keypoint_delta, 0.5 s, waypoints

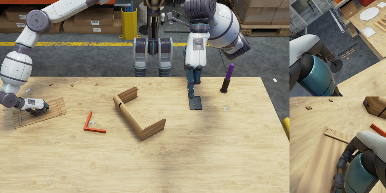R -637 1257 1033, -7 98 16, 97 2 26, 3, tips 24 40 133, 27 73 135, 9 55 80. L 163 643 680, 0 100 0, -1 0 100, 83, tips 21 14 152, 22 -125 154, 8 -54 93. Base. Camera 1260, 1 73 68, 100 -1 0

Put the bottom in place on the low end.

R501488500504501501495501498t501508497i501493496m500500500 L501511501503498489490500517t500490501i500511501m500500500
